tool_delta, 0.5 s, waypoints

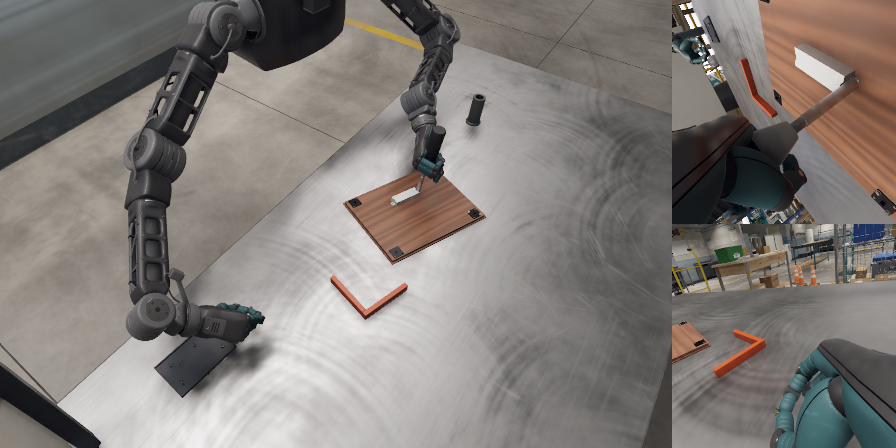R -183 900 511, 30 73 61, 90 -1 -43, 0, tips 18 39 106, 20 52 107, 7 45 63, -10 43 56. L 285 843 872, 72 33 -61, 69 -28 67, 0, tips 36 -64 102, 19 -34 73, 5 -34 72, -9 -30 68. Base. Camera 962, 0 76 65, 100 0 0

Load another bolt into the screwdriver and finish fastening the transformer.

R595560548499553500500t501504498i500496498m500500501r500499501 L512514522513520480500t498490494i501491482m501490481r500488480 B500500500
